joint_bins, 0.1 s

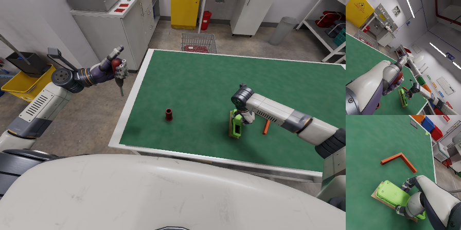R joints 55 49 -78 97 48 -102 147, 496 -328 45, 5 12 -99, -14 -98 -13, 44, tips 15 19 124, 24 78 125, 6 78 125, -10 43 56, -22 42 51. L joints -6 60 7 116 140 -44 18, 446 224 369, -16 -99 0, -99 16 0, 0, tips 65 -96 79, 21 -37 78, 5 -32 71, -11 -28 63, -28 -41 74. Torso joints 723. Base. Head 9 60. Camera 116 10 658, 49 7 -87, 15 -99 0

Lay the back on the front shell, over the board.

128 128 128 128 128 128 128 77 128 128 128 128 128 128 128 128 128 128 128 128 128 128 128 128 128 128 128 128 128 128 0 128 128 128 128 128 128 128 128 128 128 128 128 128 128 128 128 128 128 128 128 128
